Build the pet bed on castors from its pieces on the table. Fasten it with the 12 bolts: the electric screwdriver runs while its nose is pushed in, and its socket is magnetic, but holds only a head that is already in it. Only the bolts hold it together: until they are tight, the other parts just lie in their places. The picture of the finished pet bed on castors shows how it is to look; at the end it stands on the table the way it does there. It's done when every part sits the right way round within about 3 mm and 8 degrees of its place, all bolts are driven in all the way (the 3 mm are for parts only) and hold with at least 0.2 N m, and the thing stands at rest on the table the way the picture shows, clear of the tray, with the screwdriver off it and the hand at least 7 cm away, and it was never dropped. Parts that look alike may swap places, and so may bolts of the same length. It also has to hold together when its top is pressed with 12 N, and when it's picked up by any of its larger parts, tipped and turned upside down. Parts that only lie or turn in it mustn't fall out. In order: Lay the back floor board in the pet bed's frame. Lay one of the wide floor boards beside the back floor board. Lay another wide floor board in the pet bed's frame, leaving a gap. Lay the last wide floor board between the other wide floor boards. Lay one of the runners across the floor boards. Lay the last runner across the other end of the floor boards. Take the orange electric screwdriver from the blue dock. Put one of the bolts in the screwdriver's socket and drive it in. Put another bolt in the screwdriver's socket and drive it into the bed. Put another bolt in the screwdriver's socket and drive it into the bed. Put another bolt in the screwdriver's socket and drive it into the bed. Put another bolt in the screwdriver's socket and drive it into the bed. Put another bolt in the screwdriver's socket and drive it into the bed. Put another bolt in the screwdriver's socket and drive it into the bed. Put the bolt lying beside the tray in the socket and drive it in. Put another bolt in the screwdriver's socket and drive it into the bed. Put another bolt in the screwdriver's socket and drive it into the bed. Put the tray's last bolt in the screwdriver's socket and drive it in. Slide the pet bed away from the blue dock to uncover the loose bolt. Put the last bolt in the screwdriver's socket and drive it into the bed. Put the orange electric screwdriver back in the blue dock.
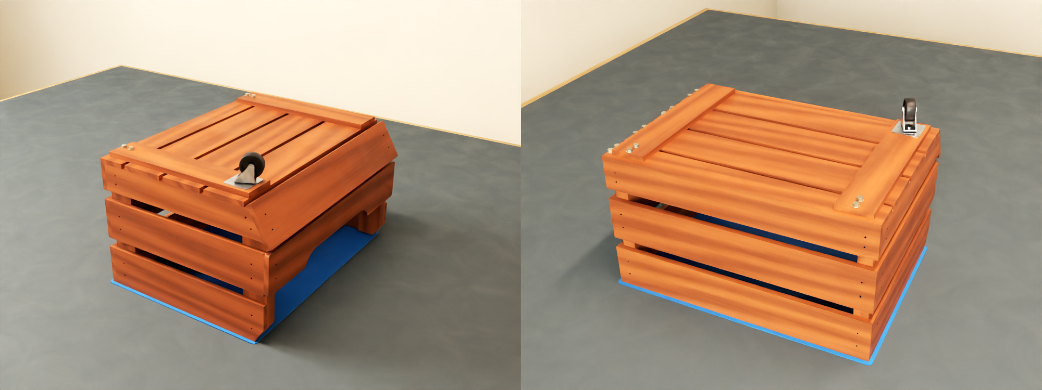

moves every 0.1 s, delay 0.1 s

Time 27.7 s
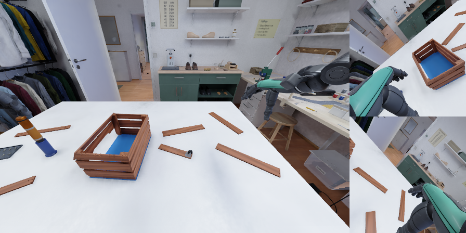C533 R576556343497598521474480594096t515488623i521606624m504606625r487607622l472604602e623547243 L397542300500600500500500400096t515512623i521394624m504394625r487393622l472396602e373559227 E500523

hold
R500500499499500500500
R500499500
hold
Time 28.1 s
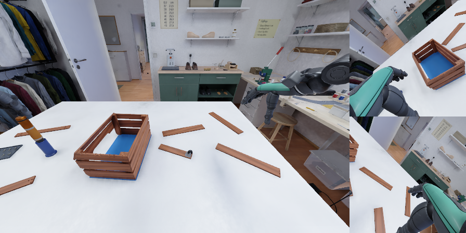C533 R576557342495599516475483595096t515488623i521606624m504606625r487607622l472604602e623547244 L397542300500600500500500400096t515512623i521394624m504394625r487393622l472396602e373559227 E500523

hold
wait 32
B500502500
B500507500
B501514500
